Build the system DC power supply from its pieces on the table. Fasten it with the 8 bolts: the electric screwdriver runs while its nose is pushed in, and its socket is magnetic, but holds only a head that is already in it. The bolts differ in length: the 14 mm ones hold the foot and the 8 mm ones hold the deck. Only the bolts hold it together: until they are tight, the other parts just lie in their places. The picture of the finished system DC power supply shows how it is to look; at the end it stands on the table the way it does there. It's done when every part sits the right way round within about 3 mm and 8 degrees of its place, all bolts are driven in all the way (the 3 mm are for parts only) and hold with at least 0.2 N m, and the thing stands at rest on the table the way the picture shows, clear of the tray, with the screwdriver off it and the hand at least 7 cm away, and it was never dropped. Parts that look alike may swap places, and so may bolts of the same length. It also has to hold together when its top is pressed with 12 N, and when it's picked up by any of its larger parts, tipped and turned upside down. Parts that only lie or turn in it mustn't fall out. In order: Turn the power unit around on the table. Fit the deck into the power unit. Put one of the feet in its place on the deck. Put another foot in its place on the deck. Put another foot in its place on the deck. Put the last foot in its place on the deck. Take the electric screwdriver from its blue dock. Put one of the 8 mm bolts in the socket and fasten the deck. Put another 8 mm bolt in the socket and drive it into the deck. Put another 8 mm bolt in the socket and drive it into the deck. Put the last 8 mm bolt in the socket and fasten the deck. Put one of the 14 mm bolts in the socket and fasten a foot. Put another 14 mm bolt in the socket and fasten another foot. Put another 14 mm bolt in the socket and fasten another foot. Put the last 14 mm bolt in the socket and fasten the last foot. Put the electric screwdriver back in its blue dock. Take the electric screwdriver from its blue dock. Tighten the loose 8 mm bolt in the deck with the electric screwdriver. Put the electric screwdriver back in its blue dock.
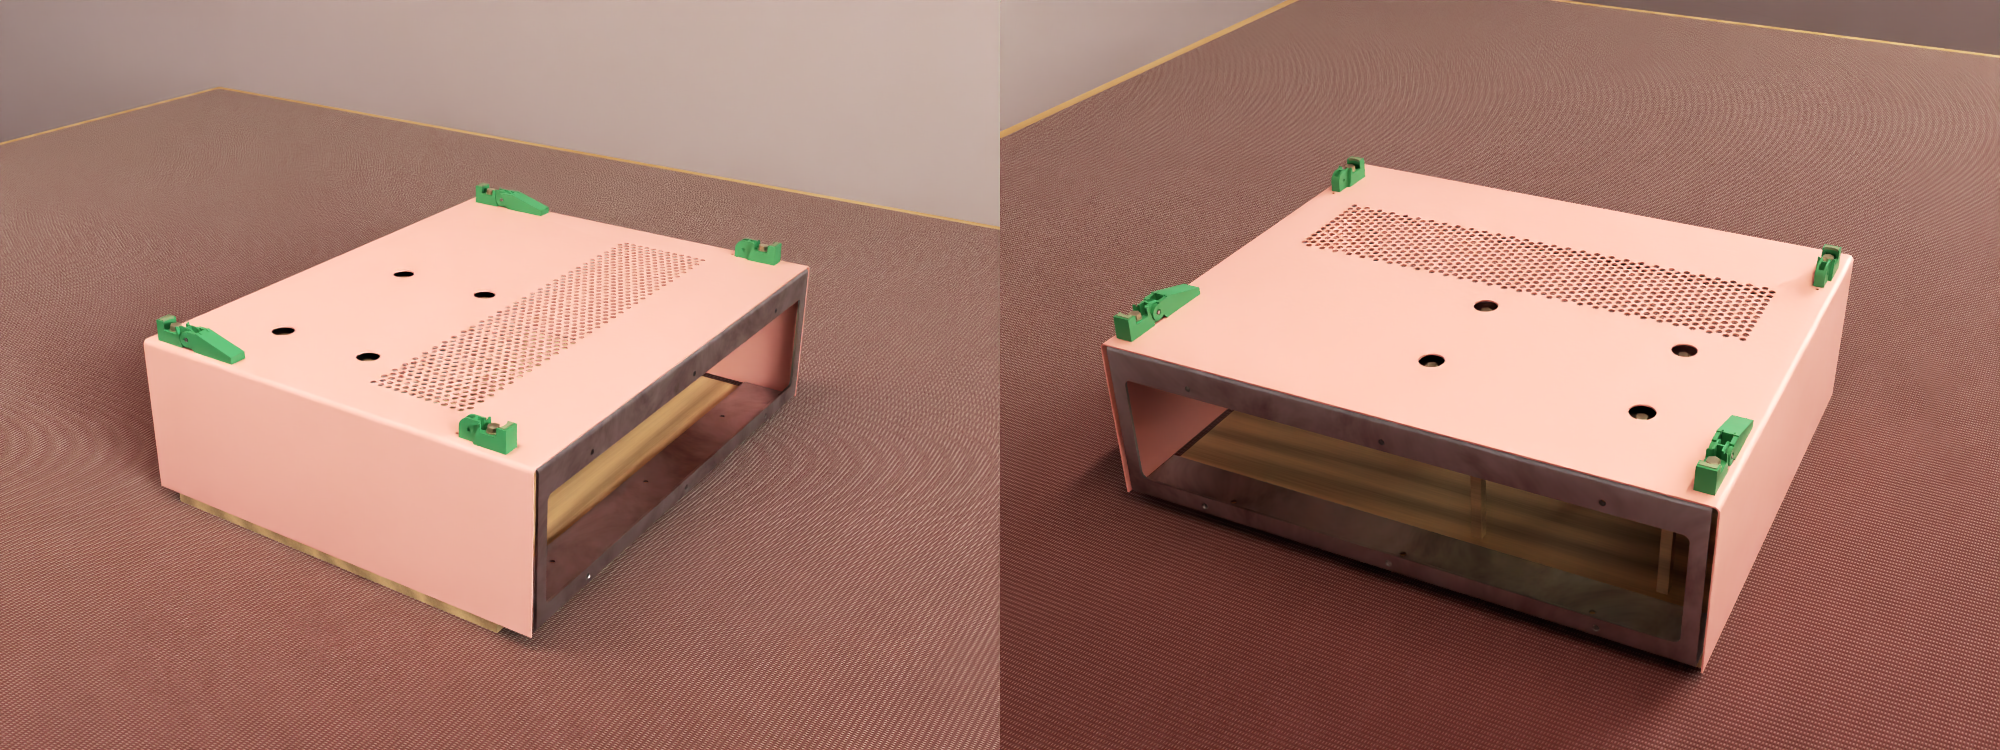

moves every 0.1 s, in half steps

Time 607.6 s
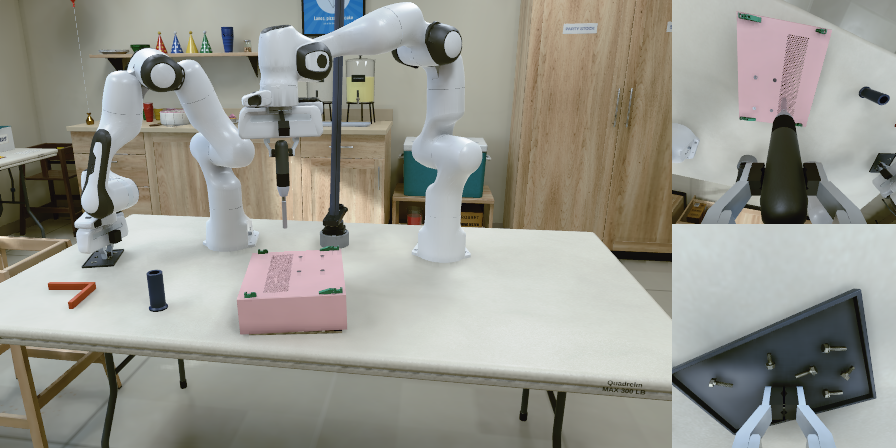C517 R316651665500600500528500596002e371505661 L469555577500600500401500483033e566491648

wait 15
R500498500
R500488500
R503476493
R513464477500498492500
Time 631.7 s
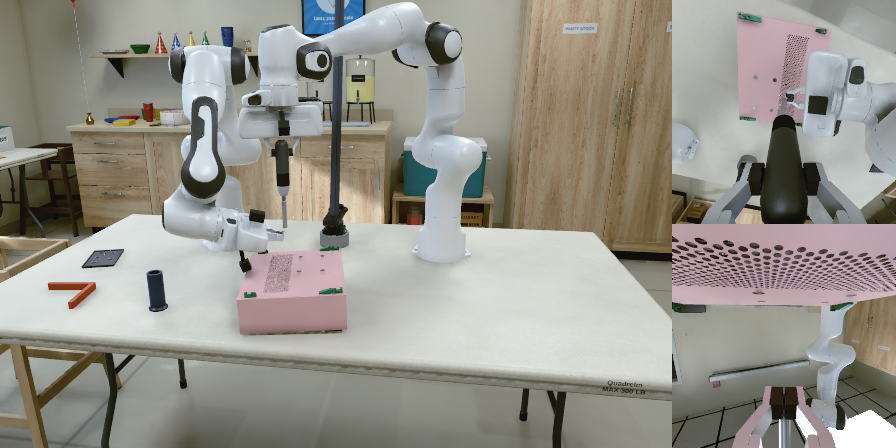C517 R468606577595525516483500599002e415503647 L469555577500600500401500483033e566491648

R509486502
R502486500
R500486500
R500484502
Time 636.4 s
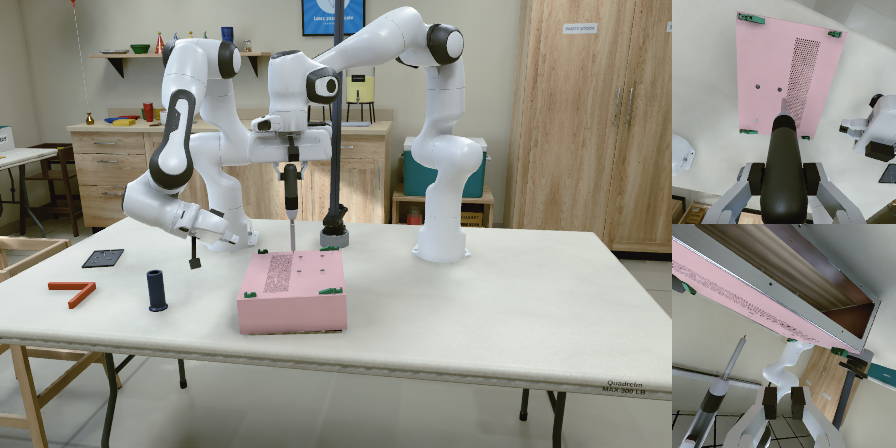C517 R437611584588545515464543583012e408498654 L474569574500600500401500483033e566491648

R454518522470484511500 L517554486
R451518521470482511500 L510536492
R447516522470482511496 L505526497
R448516524470482511495 L502518500
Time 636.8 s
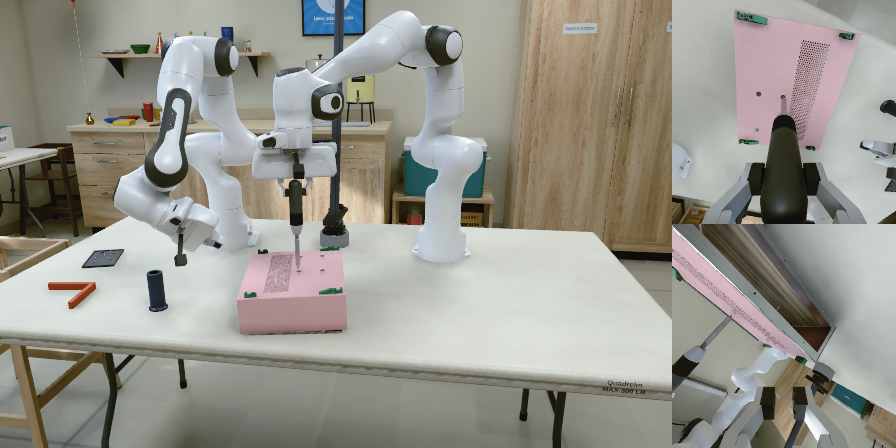C517 R425615589582556514449559562015e406496657 L477579572500600500401500483033e565492646

R446516524472480510500 L500508500
R445516522472480510500
R444516524474480512500
R442516527474478512500
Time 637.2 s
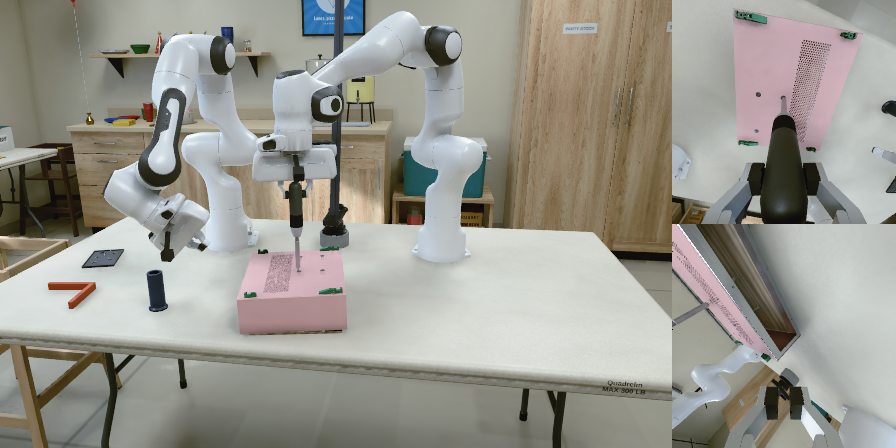C517 R413619595575565513436566540009e404495661 L477580572500600500401500483033e564492646

R440514527474478512500
R436516528474478512500
R436516526476476511500
R436516528476476511500
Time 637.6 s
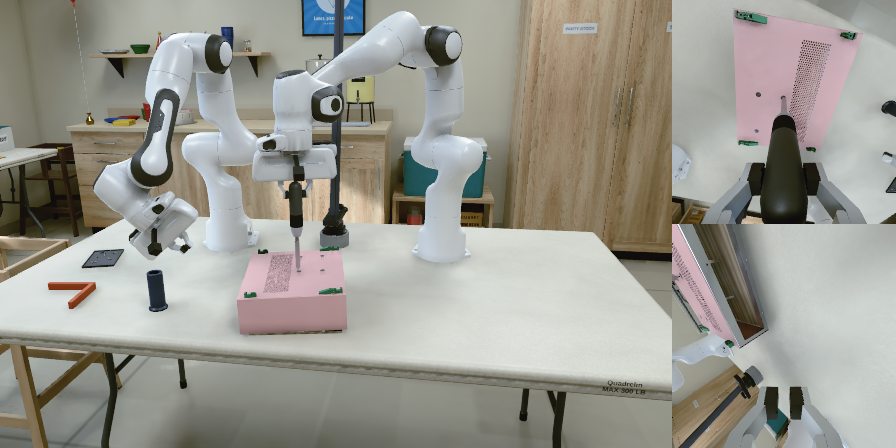C517 R399622601567573512426566514009e401494664 L477580572500600500401500483033e565492646

R439516530476476511500
R437516532478474511500
R433516533478474511500
R431516533478474513500
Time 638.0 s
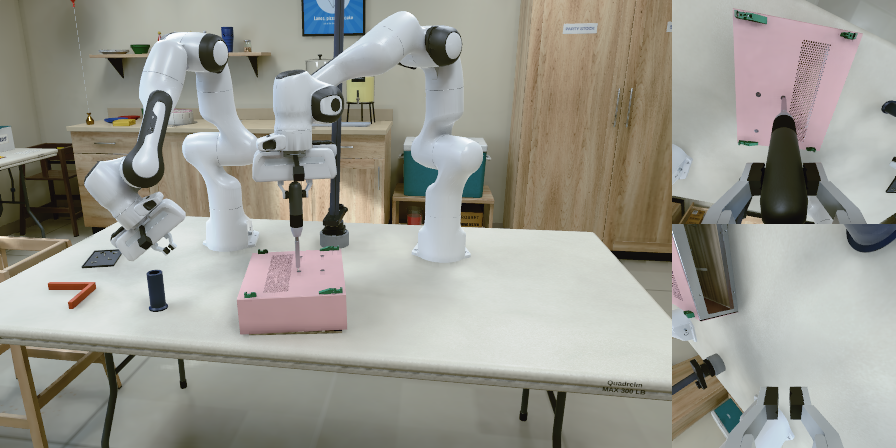C517 R387625607560579510421561490009e399493666 L477580572500600500401500483033e564492646

R432516537480472512500
R433514539480472512500
R431512541480472512500
R432514543480472512500
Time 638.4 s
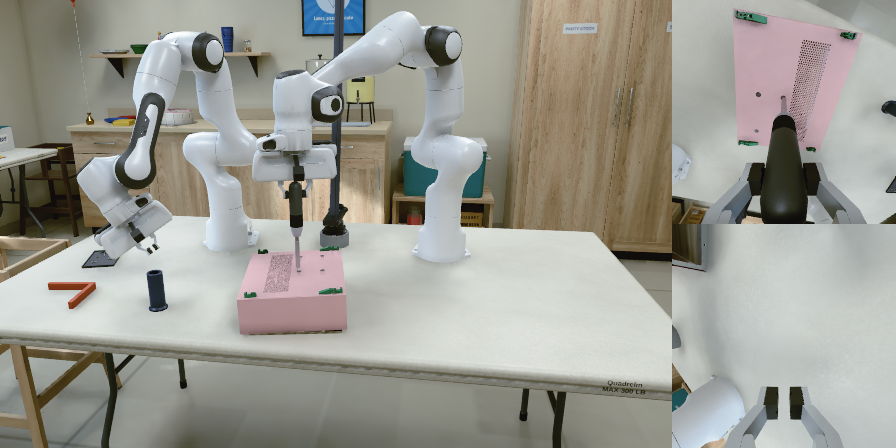C517 R370629616550586508422549461009e396492668 L477580572500600500401500483033e565492646

R434514543483472514500
R436516544485472514500
R438518544485470514500
R438518546485470514500
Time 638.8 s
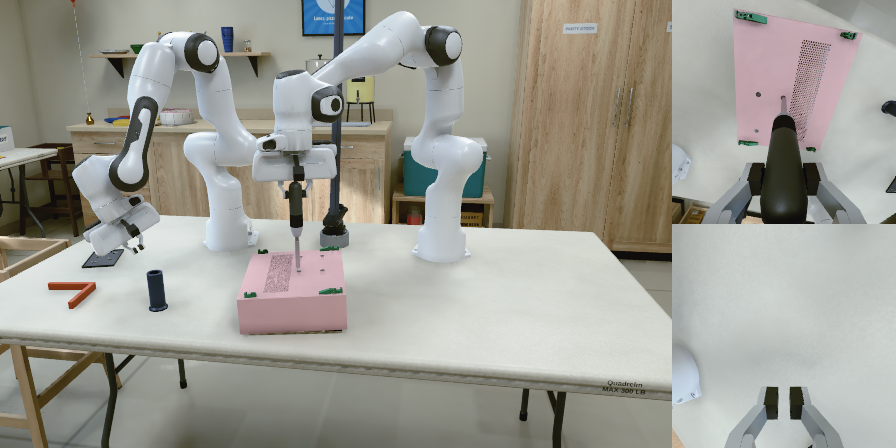C517 R356632626539592507429535438009e393493670 L477580572500600500401500483033e565492646

R440516546486470513500
R443516547486470513500
R447518546486468513500
R449518548489468515500
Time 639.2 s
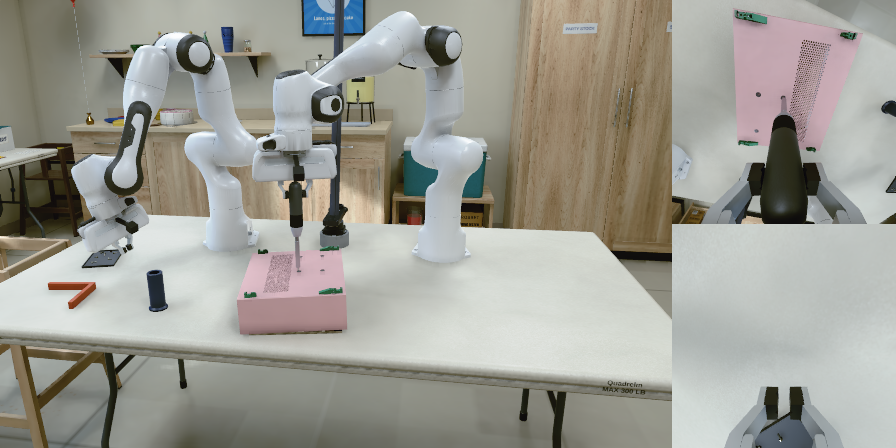C517 R345635635531595505442523422009e390493670 L477580572500600500401500483033e565492646

R451518549491468514500
R453516547491468514500
R454516545491468514500
R458516544491468514500e487508488
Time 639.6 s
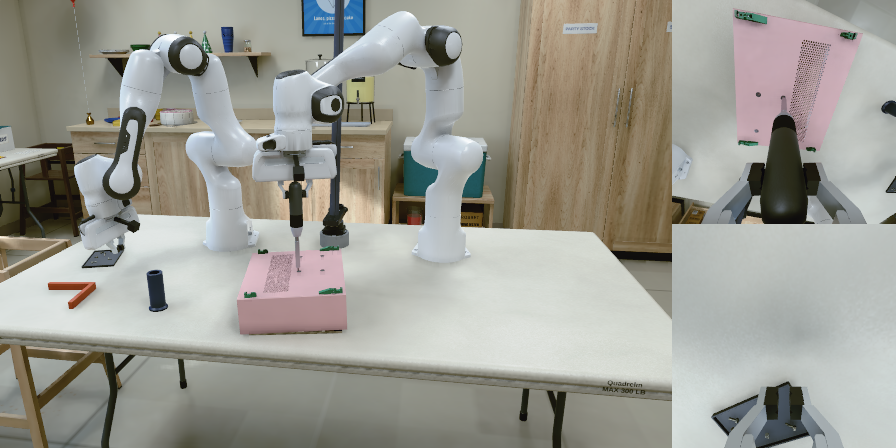C517 R334639646518598503465510407009e387494670 L477580572500600500401500483033e565492646

R462516543493468514500
R464514542493468516500
R466514542495468515500
R470514539497470515500
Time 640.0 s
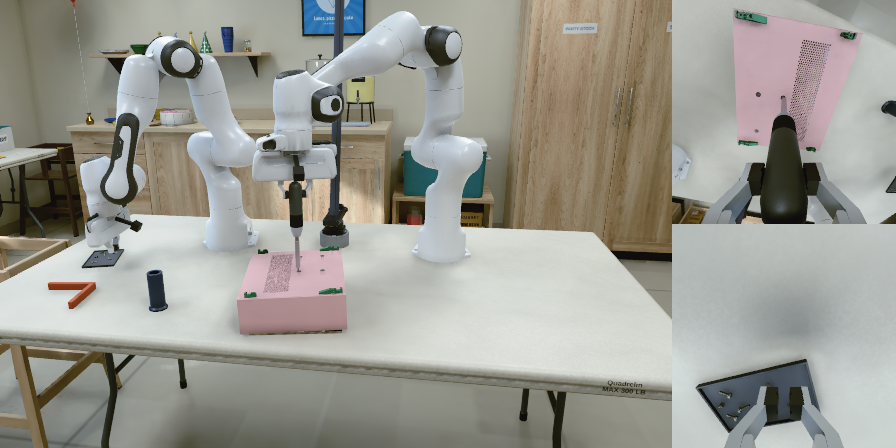C517 R326642655507600501488502401009e383496669 L477580572500600500401500483033e565492646

R475514534497474513500
R479512527498478511500
R485508517499484506500
R492504510499492504500
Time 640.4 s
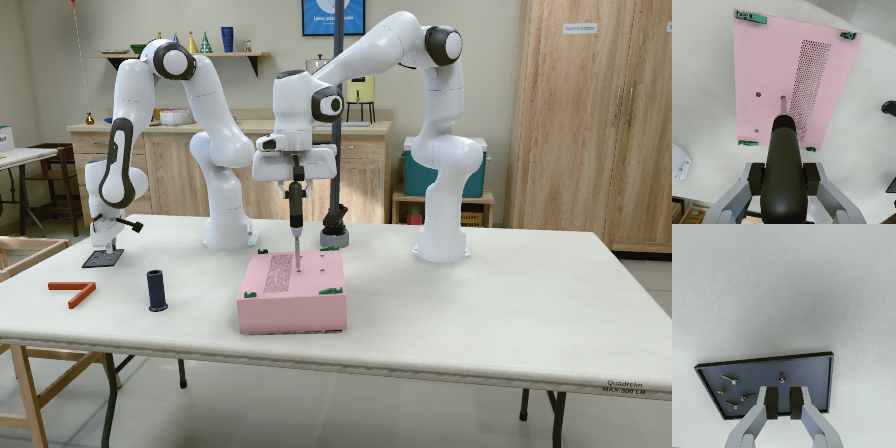C517 R322644660501600500504500400009e378498669 L477580572500600500401500483033e565492646

hold
hold
R500500500
hold
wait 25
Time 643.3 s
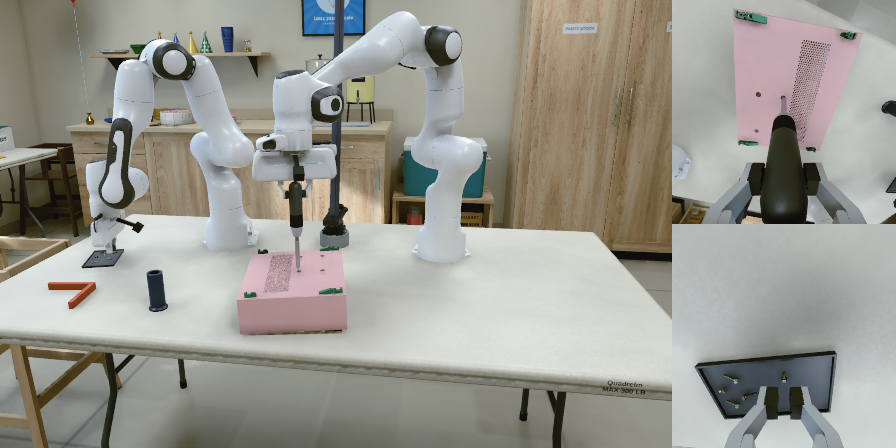C517 R322644661500600500504500400009e378498669 L477580572500600500401500483033e564492646

L500502500
L502506500
L504510499
L504508499
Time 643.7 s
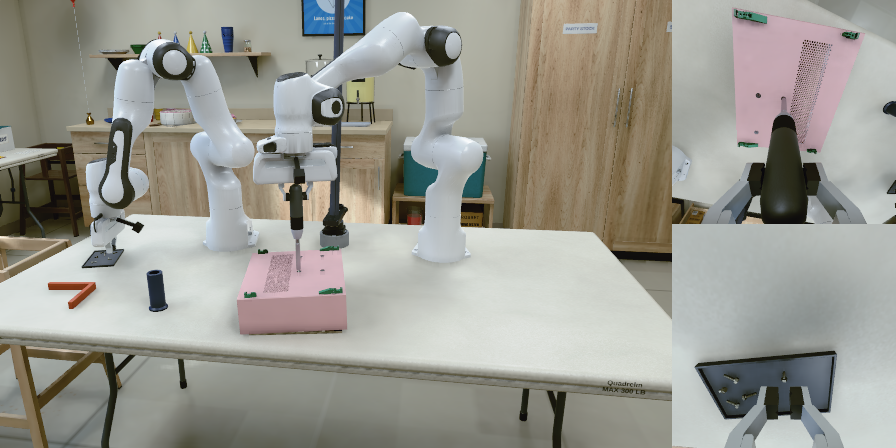C517 R322644661500600500504500400009e378498669 L477581572500600500401500483033e564492646

L502506502
L500504500
hold
hold
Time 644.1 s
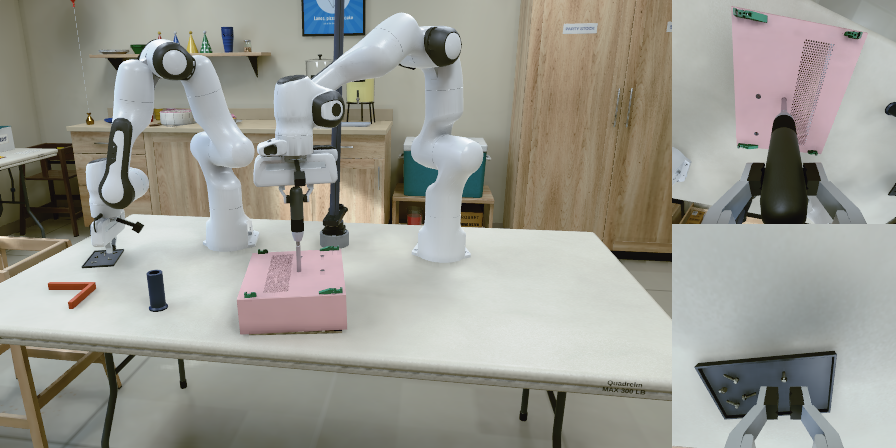C517 R322644661500600500504500400009e378498669 L478582572500600500401500483033e564492645

hold
hold
hold
hold
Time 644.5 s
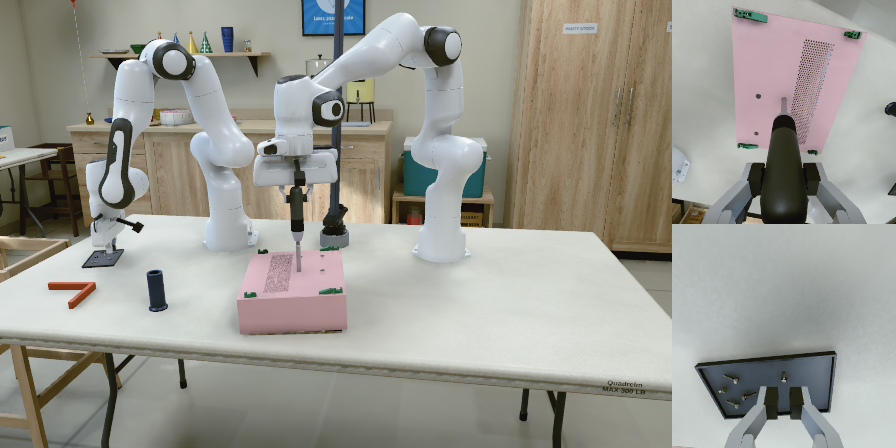C517 R322644661500600500504500400009e378498669 L478582572500600500401500483033e564492645

hold
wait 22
L500502500
L500506500
L500508500
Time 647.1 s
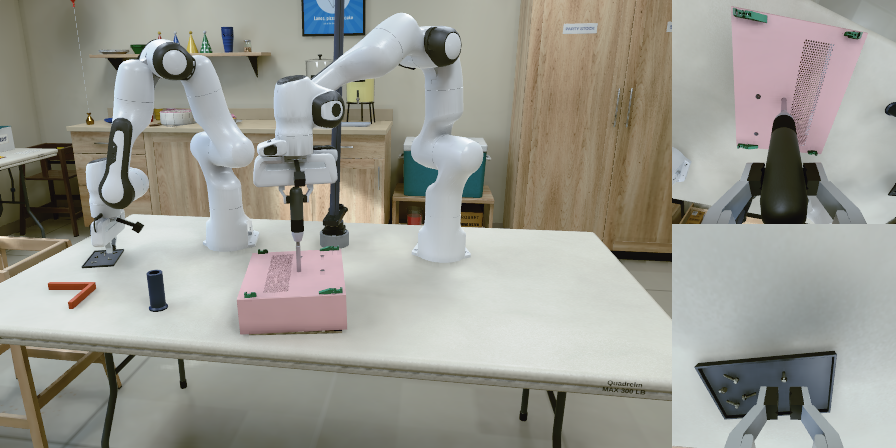C517 R322644661500600500504500400009e378498669 L477583572501600500401500483033e564492645

L500510502
hold
L500508502
L500508500
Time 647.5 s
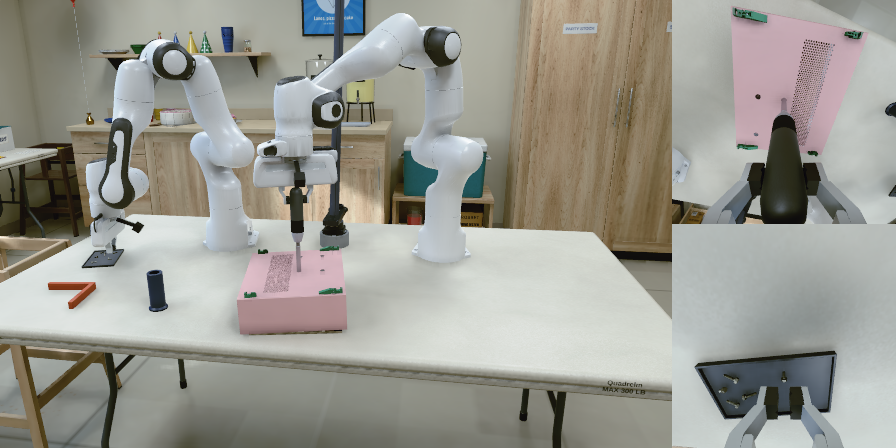C517 R322644661500600500504500400009e378498669 L477583572501600500401501483033e564492645

hold
L500510500
hold
hold
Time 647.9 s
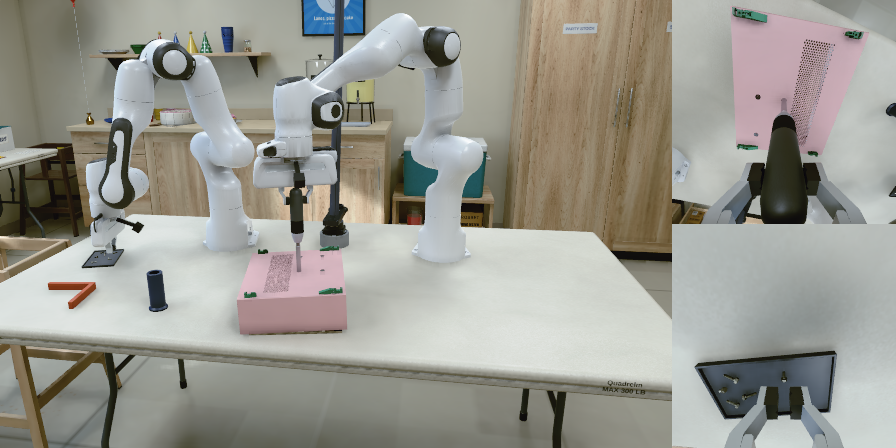C517 R322644661500600500504500400009e378498669 L477583572501600500401501483033e563492645

hold
L500510502
hold
hold
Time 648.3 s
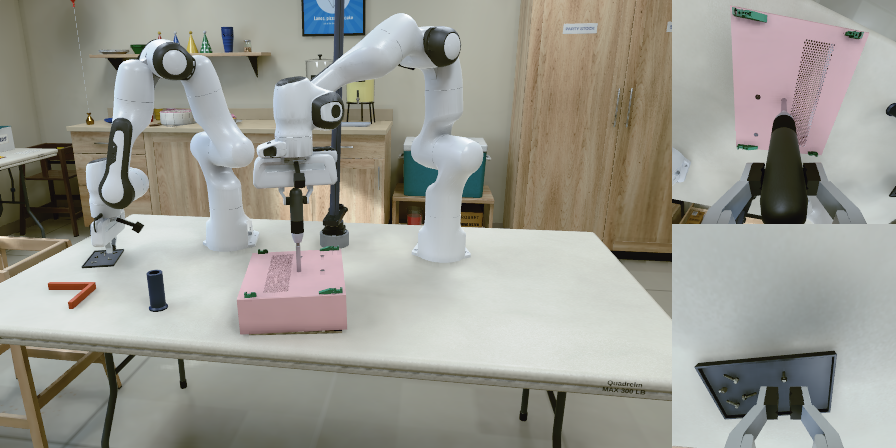C517 R322644661500600500504500400009e378498669 L477583572501600500401501483033e563492645

hold
L502510502
hold
hold
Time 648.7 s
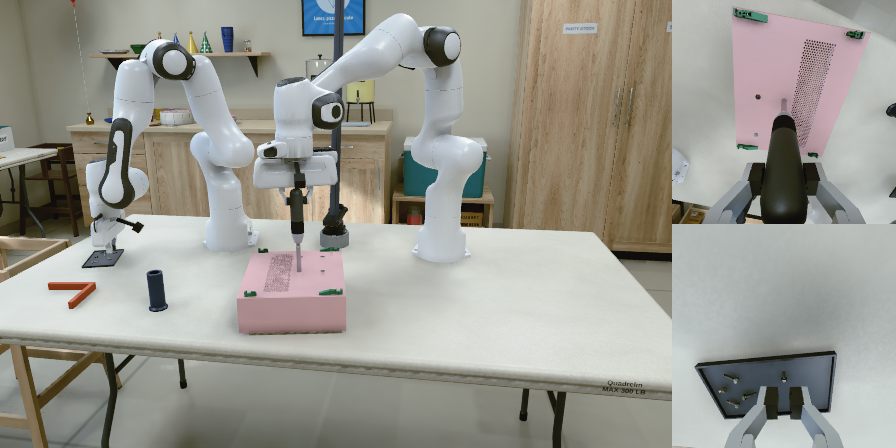C517 R322644661500600500504500400009e378498669 L478584572501600499401501483032e564492645

hold
L500510502
hold
hold
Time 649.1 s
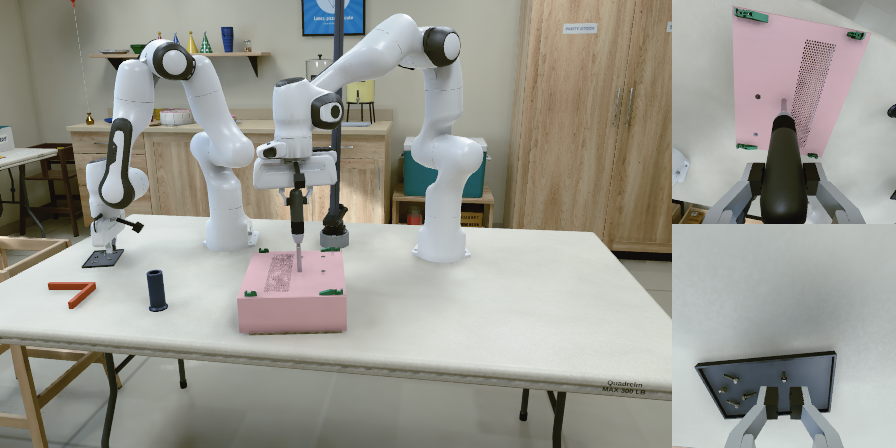C517 R322644661500600500504500400009e378498669 L477584572502600499402501483032e563492645

hold
L502510500
hold
L498510502
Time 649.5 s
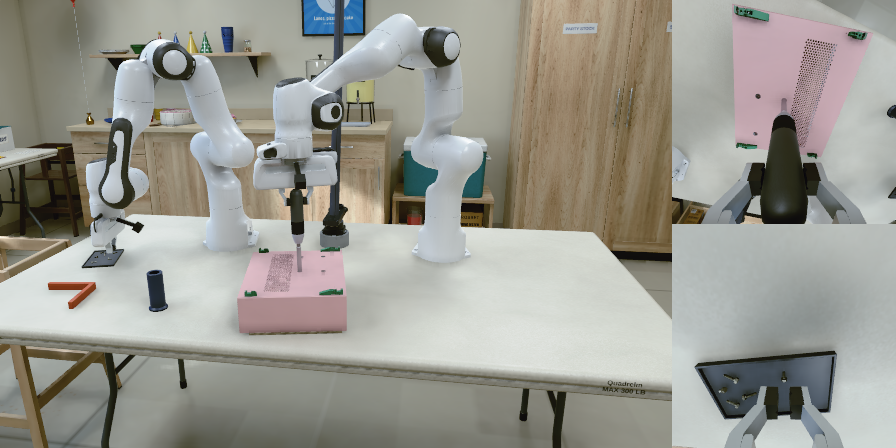C517 R322644661500600500504500400009e378498669 L478584572501600500402501482032e563493645

hold
hold
L500510500
L500512500
hold
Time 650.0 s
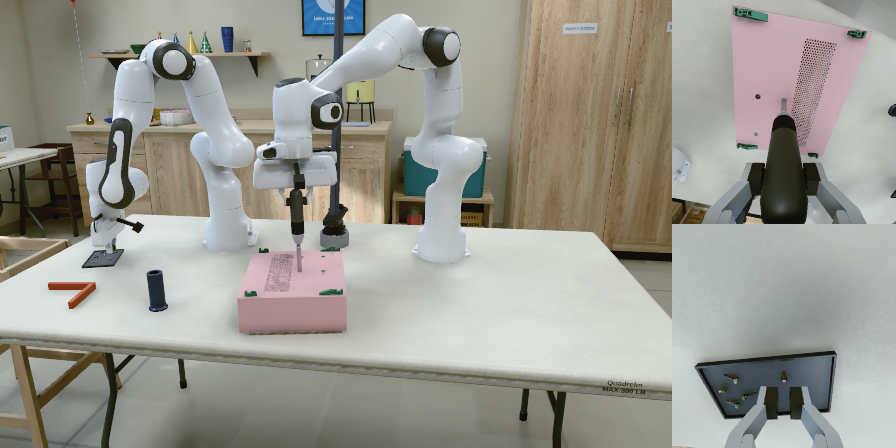C517 R322644661500600500504500400009e378498669 L477584572502600500401502483032e563493645

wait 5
L500512500
hold
hold
hold
L500510500
hold
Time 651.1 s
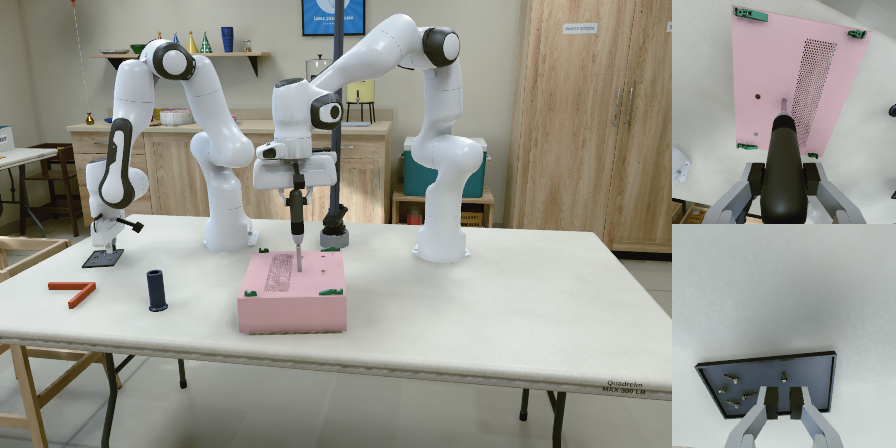C517 R322644661500600500504500400009e378498669 L477584572502600500401502483032e563493645

hold
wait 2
Le512500487
hold
L502510500
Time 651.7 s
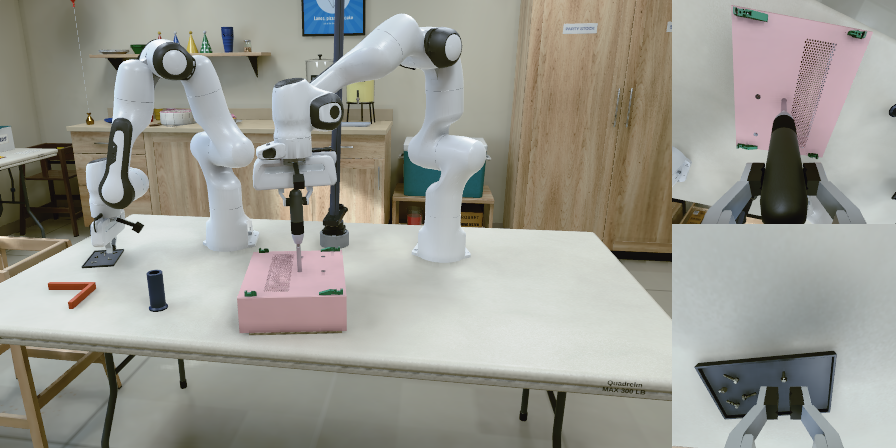C517 R322644661500600500504500400009e378498669 L477584572502600500401502483032e564493643

hold
hold
hold
hold
hold
